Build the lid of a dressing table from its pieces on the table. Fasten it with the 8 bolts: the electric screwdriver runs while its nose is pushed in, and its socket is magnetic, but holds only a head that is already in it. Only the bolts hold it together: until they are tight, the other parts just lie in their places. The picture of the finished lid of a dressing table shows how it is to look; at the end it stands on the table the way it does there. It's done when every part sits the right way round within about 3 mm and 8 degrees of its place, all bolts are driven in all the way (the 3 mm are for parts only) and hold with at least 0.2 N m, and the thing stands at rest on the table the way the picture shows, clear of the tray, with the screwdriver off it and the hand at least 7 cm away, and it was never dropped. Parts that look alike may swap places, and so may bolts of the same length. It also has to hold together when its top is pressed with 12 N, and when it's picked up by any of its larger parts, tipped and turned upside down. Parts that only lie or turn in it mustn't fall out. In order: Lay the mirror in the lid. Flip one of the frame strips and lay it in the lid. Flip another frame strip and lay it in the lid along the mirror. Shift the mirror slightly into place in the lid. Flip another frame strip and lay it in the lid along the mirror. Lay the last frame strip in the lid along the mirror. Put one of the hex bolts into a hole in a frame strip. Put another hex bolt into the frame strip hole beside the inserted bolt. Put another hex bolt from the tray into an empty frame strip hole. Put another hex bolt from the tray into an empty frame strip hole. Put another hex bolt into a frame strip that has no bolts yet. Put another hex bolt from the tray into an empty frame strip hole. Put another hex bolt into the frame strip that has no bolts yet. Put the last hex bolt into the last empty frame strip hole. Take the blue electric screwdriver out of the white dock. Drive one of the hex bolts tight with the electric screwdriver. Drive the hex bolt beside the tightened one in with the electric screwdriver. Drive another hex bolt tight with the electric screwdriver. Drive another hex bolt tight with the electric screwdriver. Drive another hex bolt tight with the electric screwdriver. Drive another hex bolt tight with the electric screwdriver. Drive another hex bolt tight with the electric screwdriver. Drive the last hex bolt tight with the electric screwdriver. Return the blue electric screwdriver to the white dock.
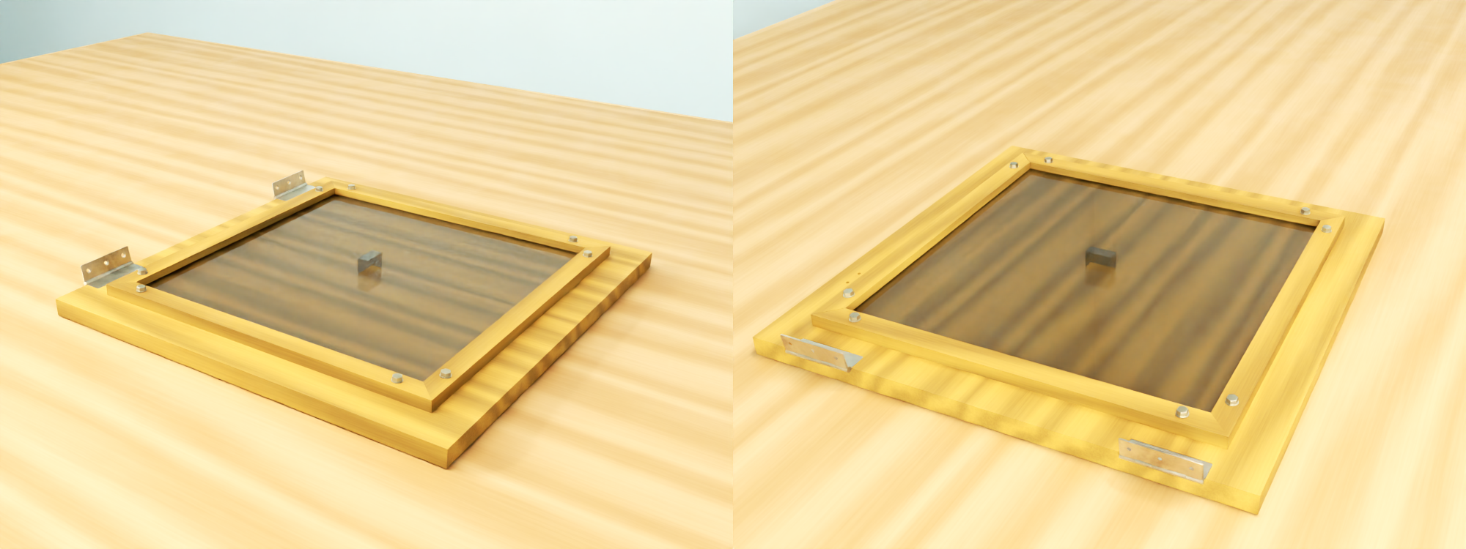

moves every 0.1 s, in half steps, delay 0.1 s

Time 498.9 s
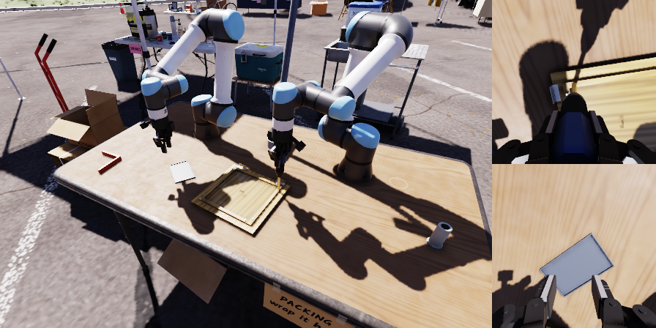C538 R408661492500600500520500598041 L533655453501600500432501427033

hold
hold
hold
hold
hold
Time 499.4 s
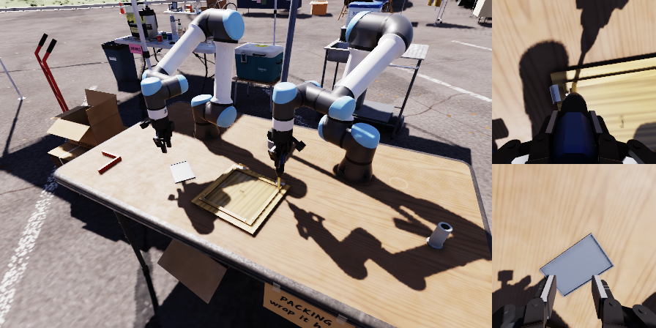C538 R408661492500600500520500598041 L533655453501600500432501427033

hold
hold
hold
hold
hold
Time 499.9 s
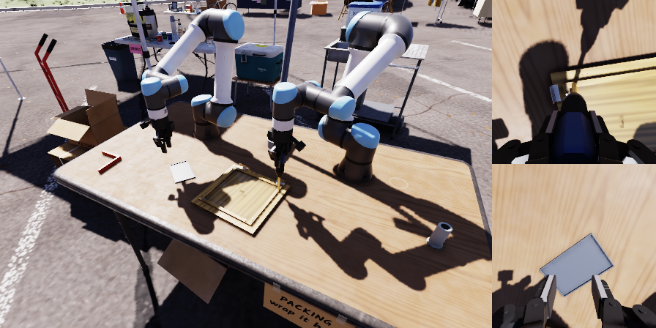C538 R408661492500600500520500598041 L533655453501600500432501427033

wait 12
L503502500
L503492500
L498478507
L493464522
L490462531
